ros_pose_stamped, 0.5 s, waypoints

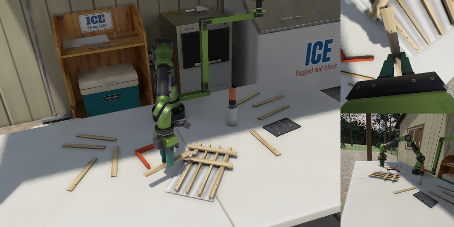R 481 -133 851, 0 0 -100, 94 34 0, 22. Camera 1477 -346 1622, -85 20 -49, 27 96 -8
pose: {position: {x: 0.4810, y: -0.1327, z: 0.8513}, orientation: {x: 0.575, y: 0.818, z: 0.000, w: 0.001}}
gripper: {position: 0.0223}

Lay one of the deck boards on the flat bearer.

pose: {position: {x: 0.4821, y: -0.0818, z: 0.8465}, orientation: {x: 0.235, y: 0.972, z: -0.002, w: 0.000}}
gripper: {position: 0.0194}
